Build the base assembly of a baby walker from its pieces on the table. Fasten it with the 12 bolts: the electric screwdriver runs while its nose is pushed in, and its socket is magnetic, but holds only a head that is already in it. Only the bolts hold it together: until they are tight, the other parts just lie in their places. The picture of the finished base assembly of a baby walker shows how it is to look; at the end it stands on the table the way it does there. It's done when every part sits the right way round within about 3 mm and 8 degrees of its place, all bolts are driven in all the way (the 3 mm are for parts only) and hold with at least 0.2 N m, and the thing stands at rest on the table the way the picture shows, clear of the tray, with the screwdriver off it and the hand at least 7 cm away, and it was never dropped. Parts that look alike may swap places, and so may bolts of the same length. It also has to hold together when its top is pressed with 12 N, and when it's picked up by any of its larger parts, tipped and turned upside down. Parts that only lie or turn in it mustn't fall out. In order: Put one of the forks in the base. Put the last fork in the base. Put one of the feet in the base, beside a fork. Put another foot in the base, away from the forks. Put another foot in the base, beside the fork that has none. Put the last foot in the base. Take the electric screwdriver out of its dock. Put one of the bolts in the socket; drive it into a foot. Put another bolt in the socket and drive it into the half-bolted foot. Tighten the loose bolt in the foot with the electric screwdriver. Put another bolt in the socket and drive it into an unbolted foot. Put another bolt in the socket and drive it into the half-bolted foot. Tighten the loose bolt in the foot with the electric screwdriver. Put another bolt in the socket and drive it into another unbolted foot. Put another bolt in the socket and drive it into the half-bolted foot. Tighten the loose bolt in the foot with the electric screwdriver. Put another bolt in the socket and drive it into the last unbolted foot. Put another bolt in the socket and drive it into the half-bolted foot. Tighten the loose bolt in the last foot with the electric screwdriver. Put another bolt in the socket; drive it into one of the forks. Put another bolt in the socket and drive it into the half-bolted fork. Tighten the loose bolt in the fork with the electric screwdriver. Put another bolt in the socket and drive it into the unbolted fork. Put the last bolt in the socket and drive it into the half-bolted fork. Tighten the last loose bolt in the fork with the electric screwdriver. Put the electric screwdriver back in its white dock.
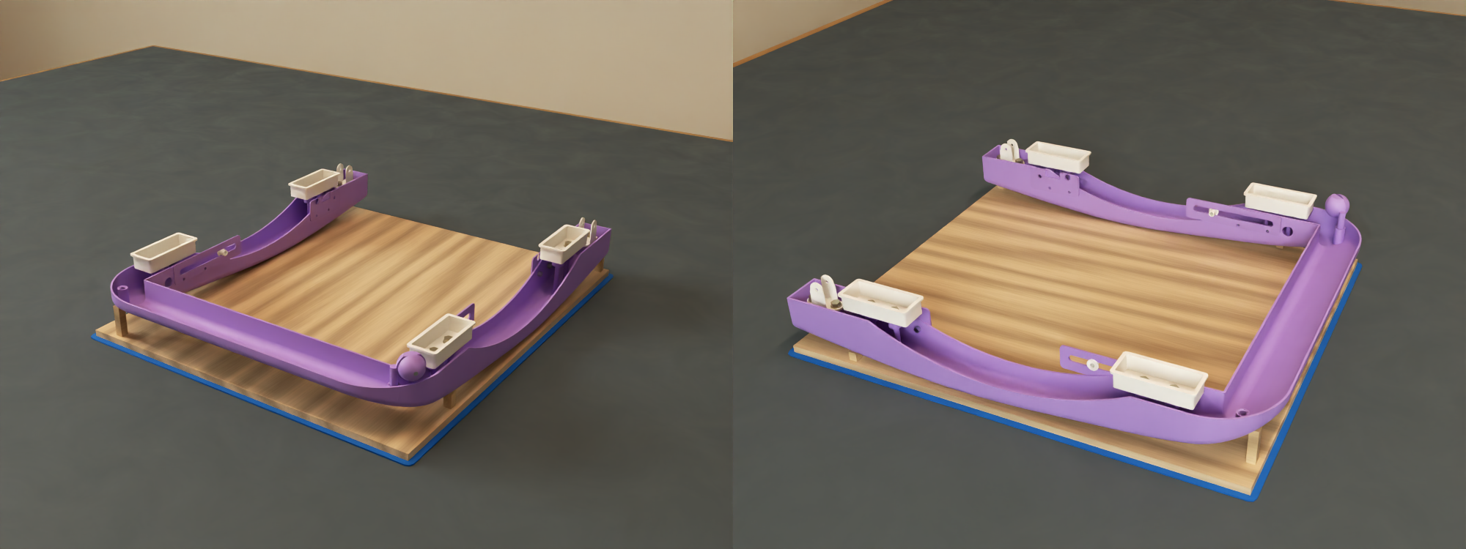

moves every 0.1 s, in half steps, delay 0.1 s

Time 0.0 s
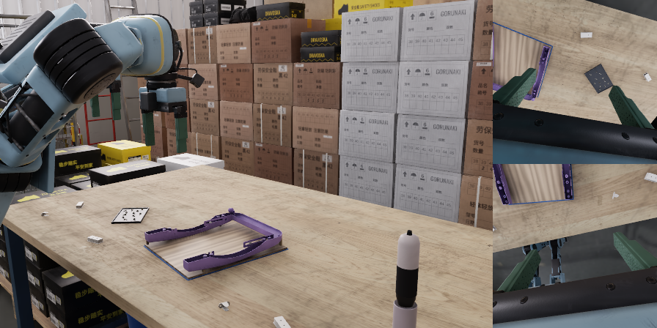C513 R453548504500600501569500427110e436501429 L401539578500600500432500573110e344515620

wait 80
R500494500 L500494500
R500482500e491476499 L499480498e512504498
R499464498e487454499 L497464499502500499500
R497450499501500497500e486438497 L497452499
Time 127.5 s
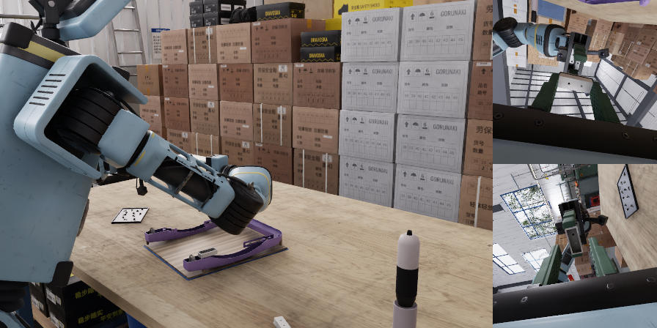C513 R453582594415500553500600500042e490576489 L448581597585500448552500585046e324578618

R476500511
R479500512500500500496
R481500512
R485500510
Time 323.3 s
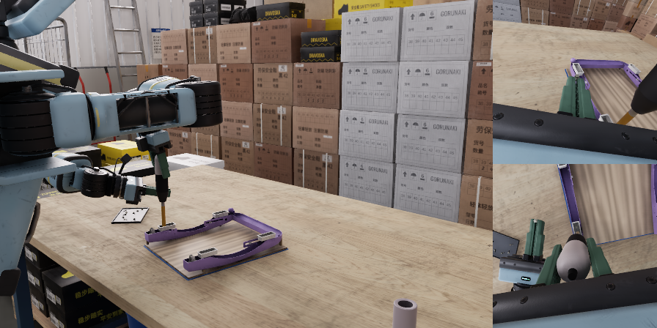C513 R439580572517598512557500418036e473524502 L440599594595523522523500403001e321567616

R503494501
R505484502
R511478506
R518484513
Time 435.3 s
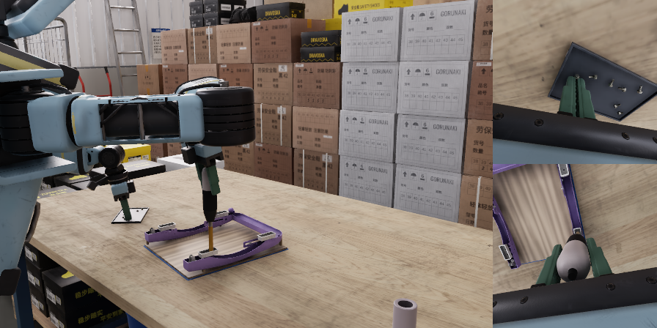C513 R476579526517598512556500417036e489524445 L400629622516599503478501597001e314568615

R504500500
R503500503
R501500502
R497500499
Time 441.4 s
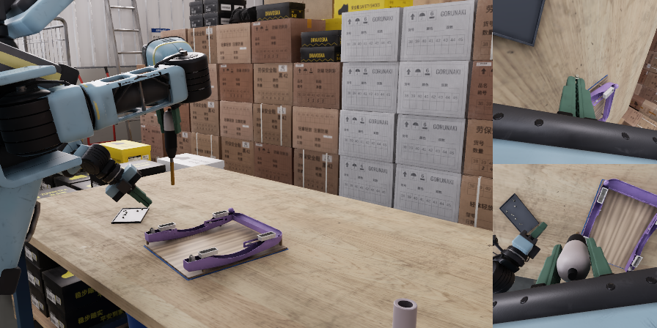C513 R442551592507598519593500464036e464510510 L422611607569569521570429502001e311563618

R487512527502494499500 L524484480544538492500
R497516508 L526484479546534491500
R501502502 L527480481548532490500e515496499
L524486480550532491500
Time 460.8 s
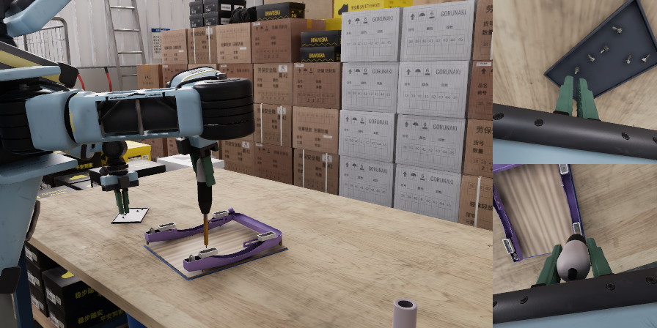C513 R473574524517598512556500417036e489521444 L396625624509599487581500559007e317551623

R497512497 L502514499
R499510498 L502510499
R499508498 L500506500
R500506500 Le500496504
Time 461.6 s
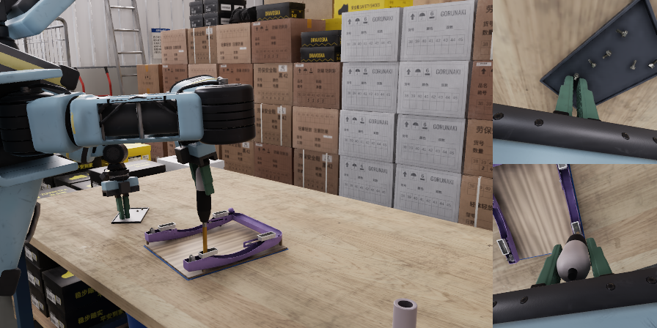C513 R473578523517598512556500417036e489522444 L396629624509599487581500559007e317551623

L500500500500500500492
hold
hold
hold
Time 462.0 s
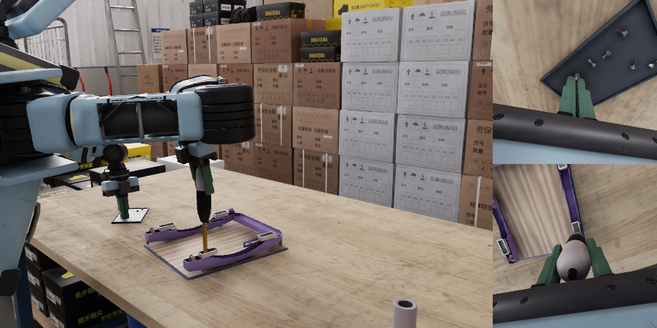C513 R473578523517598512556500417036e489523444 L396629624509599487581500559001e317551623

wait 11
R498500501
R498502501
R498502501
R498500501
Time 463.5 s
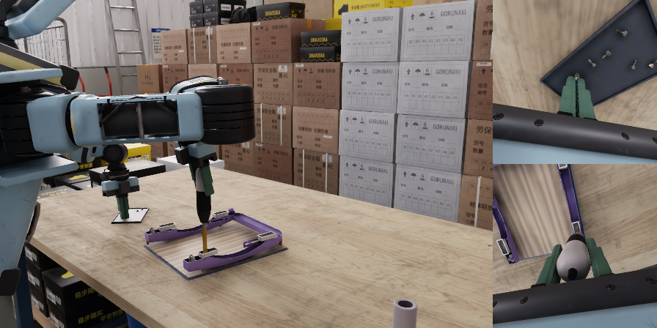C513 R472579523517598512556500417036e489523444 L396629624509599487581500559001e317551623

R496500501
hold
R501498497
R503498497
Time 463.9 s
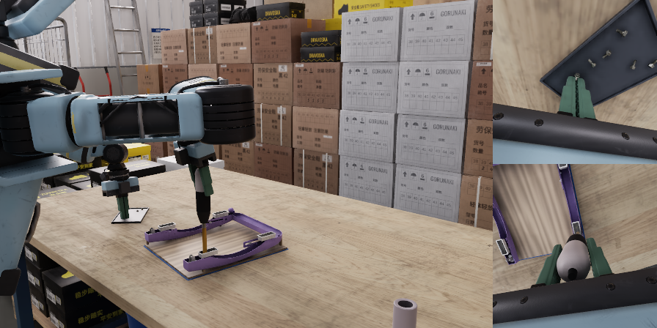C513 R472579524517598511556500417036e489523445 L396629624509599487581500559001e317551623

R503498501
R500500504
R499500503
R499500498
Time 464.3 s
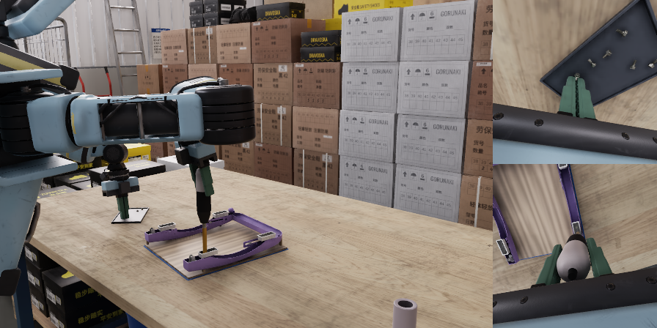C513 R472579524517598511556500417036e489523445 L396629624509599487581500559001e317551623

hold
hold
hold
hold
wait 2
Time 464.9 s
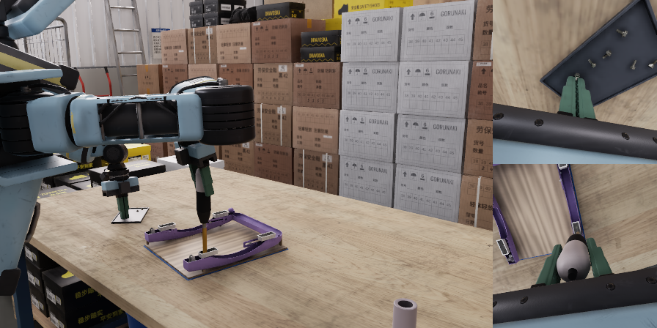C513 R472579523517598512556500417036e489523444 L396629624509599487581500559001e317551623

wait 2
R500502500
hold
R500504500
R500506500
R500508500
R500508500
R502508499
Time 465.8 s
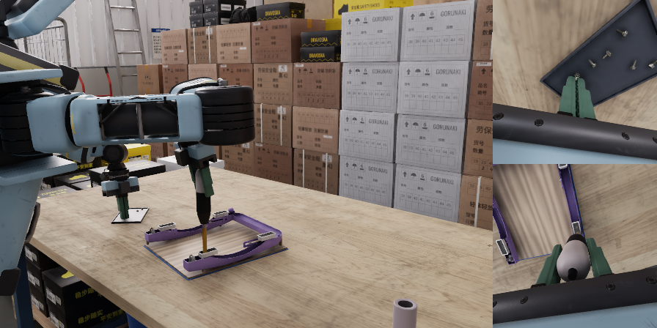C513 R472579523517598512556500417036e489523444 L396629624510599487581500559001e317551623

hold
hold
hold
R500506500
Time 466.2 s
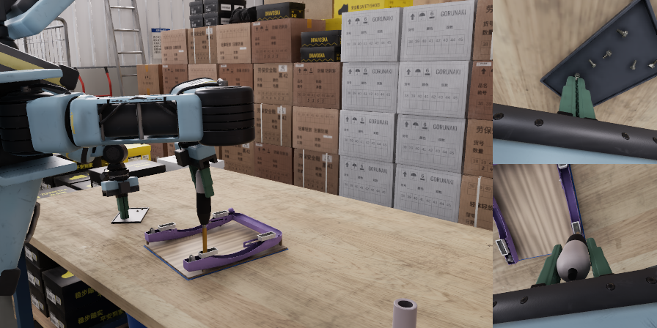C513 R472580523517598512556500417036e489523444 L396629624509599487581500559001e317551623

hold
hold
R502500499
R502496499
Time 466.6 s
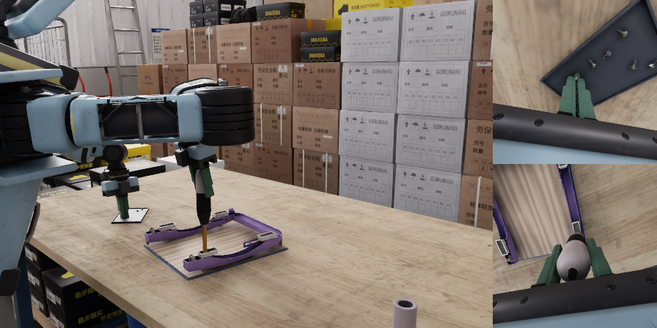C513 R472579523517598512556500417036e489523444 L396629624509599487581500559001e317551623

hold
R500500500
hold
hold
hold
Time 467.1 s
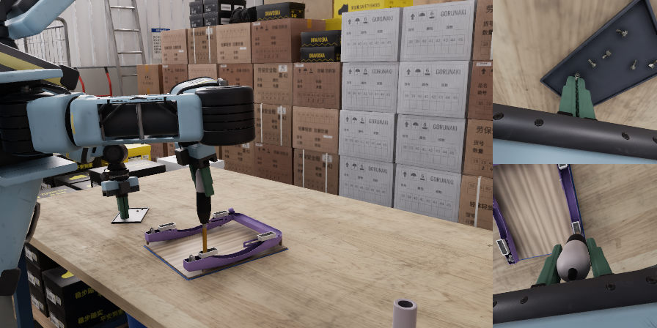C513 R472579523517598512556500417036e489523444 L396629624509599487581500559001e317551623

hold
hold
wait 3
L502492499499502498500
R500502500 L504472499502504495500
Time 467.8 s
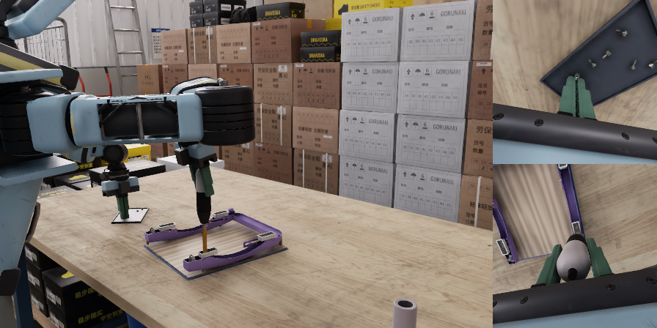C513 R472579523517598512556500417036e489523444 L396628624510599486581500558001e317551623

R500504500 L509460495505510492500
R500508500 L517468489510518488500
R501510502 L522482485513526482500
L524488484514528480500
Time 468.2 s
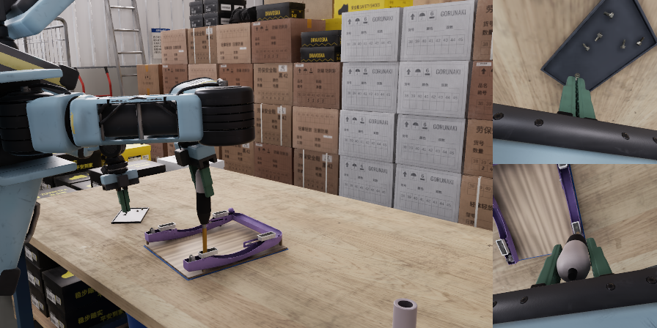C513 R472580524517598512556500417036e489524444 L399621621518598492587488547001e315549624

L524490484514526480500
R500506500 L524490484514526480500
L524490484514526480500
L524490484514526480500
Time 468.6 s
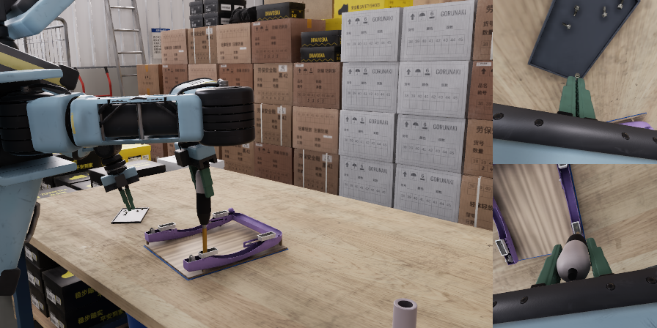C513 R472580524517598512556500417036e489524445 L404619618531595497592471527001e312549624

L524490484514526482500
R500508500 L524490484516526481500e496496501
L524490484518526480500
L522488485519526482500
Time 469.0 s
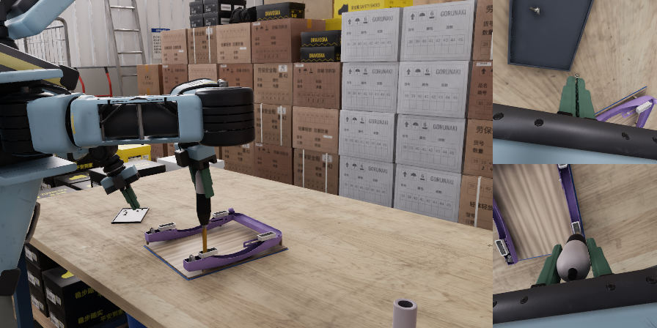C513 R472580524517598512556500417036e489524445 L409617615543590501590457507001e311549624

R500506500 L522490485520524484500
R500508500 L524490484519524482500
L523490483521524481500
L521488483523522483500
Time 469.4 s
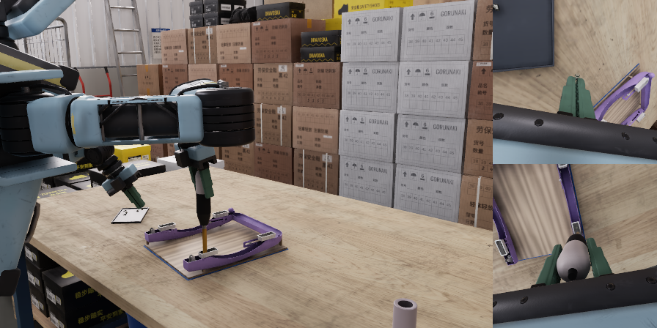C513 R472580524517598512556500417036e489524445 L415614611556583505582446480001e310550623

L524488484524522484500
L524486484524522484500
L524486484524520484500
L524488484524520484500
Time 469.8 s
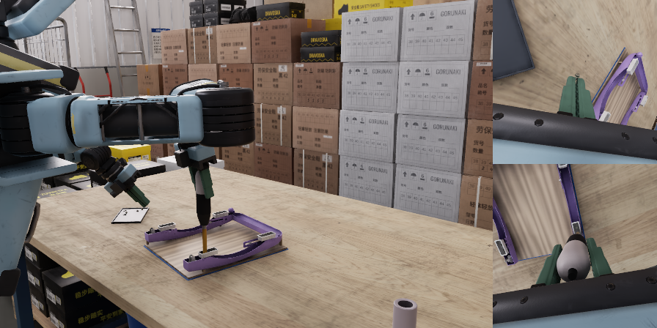C513 R472580524517598512556500417036e489524445 L420611608567574510570443457001e311552623

L523488487526518484500
L522488485528518485500
L523486483528518485500
R500508500 L524488484528516485500
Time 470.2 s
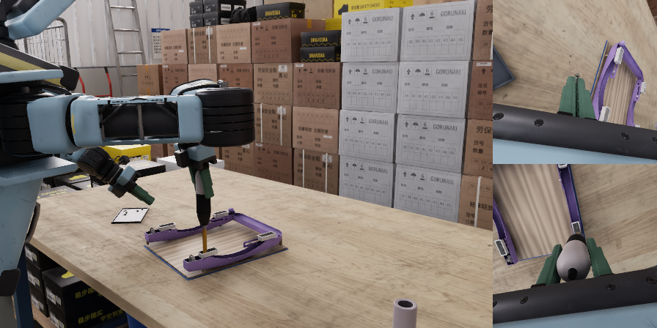C513 R472580524517598512556500417036e489524445 L425609605576564514556447436001e312556621

L523488487529516487500
L522488485529516487500
L522486485529514487500
L522486485531512486500
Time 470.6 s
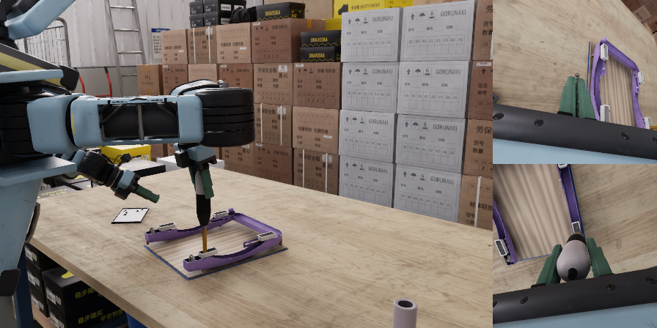C513 R472580524517598512556500417036e489524445 L430606601584552518543458420001e314560620

R500504500 L520486486532512488500
R500498500 L518488487532510488500
R501494497 L520488484531510486500
L521488483531510486500
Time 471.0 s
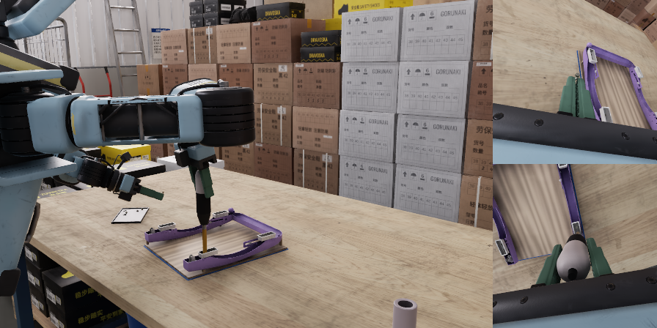C513 R472580523517598512556500417036e489524444 L434603598590539522533476409001e317565618

L520488484532510488500
L519488482532510488500
L517488483526508490500
L514492486519506493500
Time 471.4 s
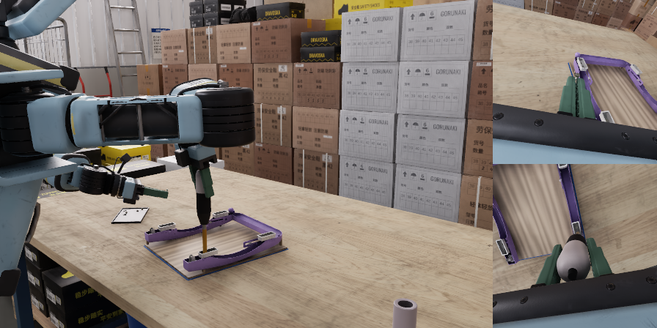C513 R472580523517598512556501417036e489524444 L438600595594526523525495403001e319569616

L508494493513504495500
hold
hold
hold
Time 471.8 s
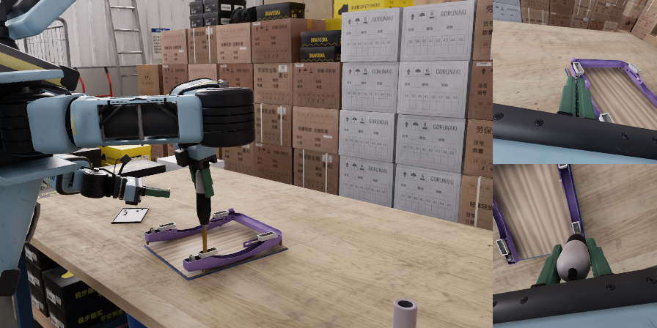C513 R472580523517598512556501417036e489524444 L439599594595523522523500403001e320569615

hold
hold
hold
R501496502
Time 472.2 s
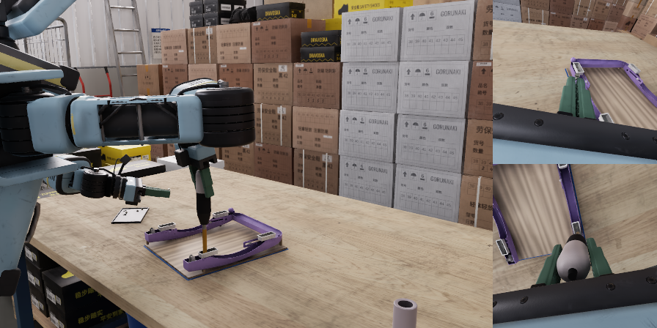C513 R472580523517598512556501417036e489524444 L439599594595523522523500403001e320569615

R501488504
R507480506
R515480511
R520494514
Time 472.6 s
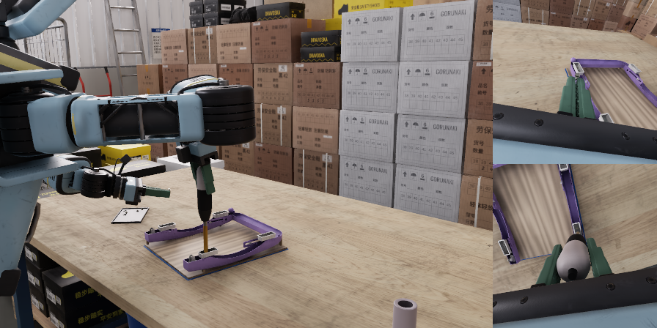C513 R474577525517598512556500417036e489523445 L439599594595523522523500403001e320569615

R514504509
R505508502e500498500
R502506499
R500502500
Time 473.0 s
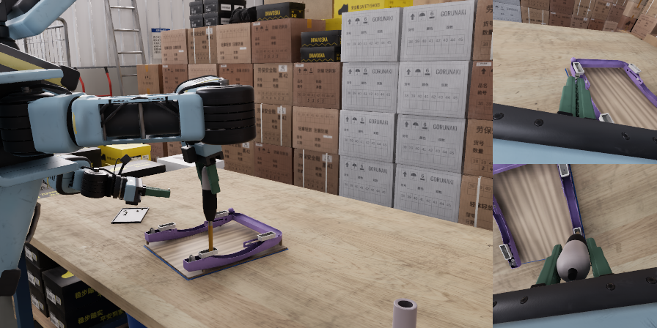C513 R476578526517598512556500417036e489523446 L439599594595523522523500403001e320569615

hold
hold
hold
hold
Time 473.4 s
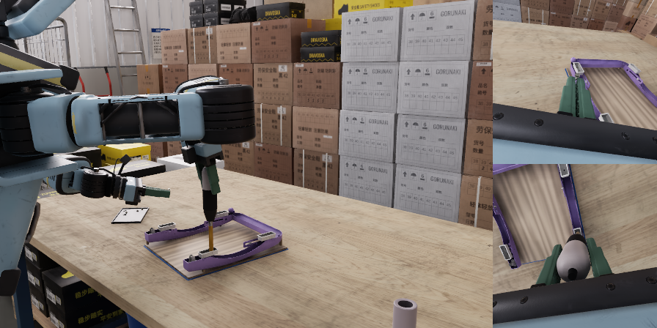C513 R476578526517598512556500417036e489523446 L439599594595523522523500403001e320569615

hold
hold
R499500498
hold
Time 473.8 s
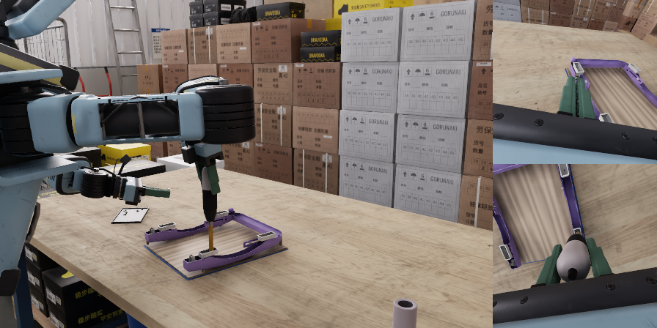C513 R476579526517598512556500417036e489523446 L439599594595523522523500403001e320569615

R499500496
hold
hold
R500500500
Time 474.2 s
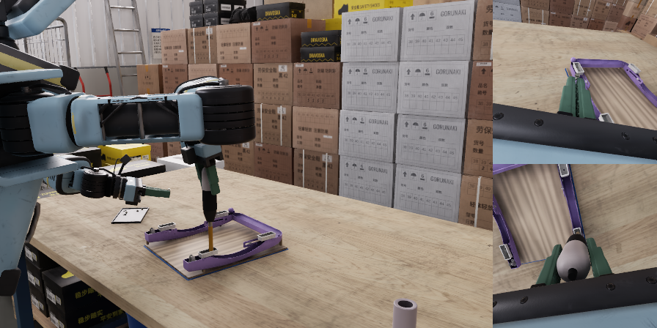C513 R476579526517598512556501417036e489523445 L439599594595523522523500403001e320569615

R501498502
hold
R500496500
hold
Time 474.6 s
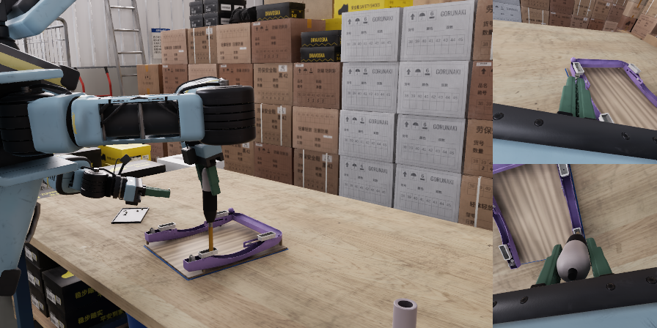C513 R476579526517598512556500417036e489523445 L439599594595523522523500403001e320569615

hold
hold
hold
hold
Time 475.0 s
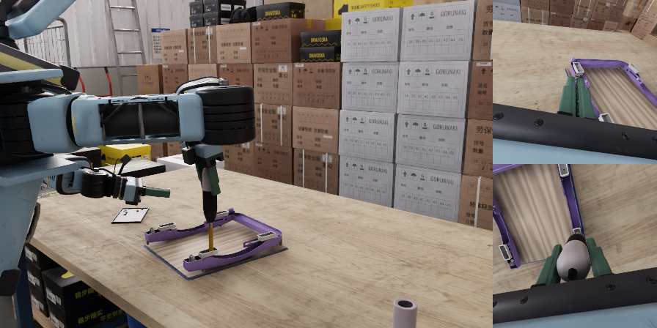C513 R476579526517598512556500417036e489523445 L439599594595523522523500403001e320569615

R500500500
R500504500
R500508500
R500510500
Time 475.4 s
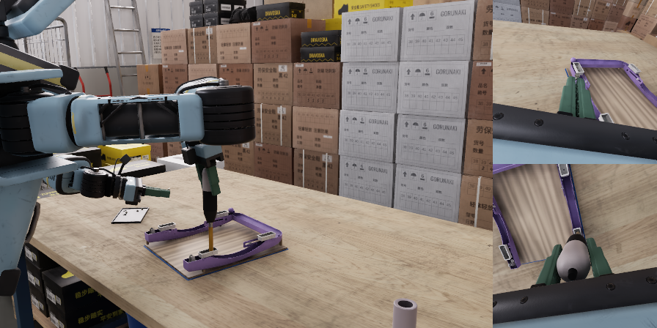C513 R476579526517598512556500417036e489523445 L439599594595523522523500403001e320569615

R500510500
hold
hold
hold
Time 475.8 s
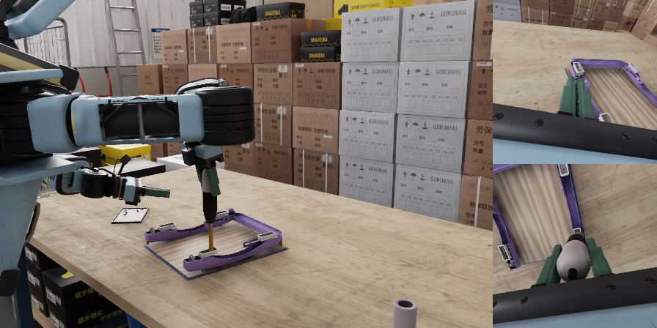C513 R476580526517598512556500417036e489524446 L439599594595523522523500403001e320569615

hold
hold
hold
hold
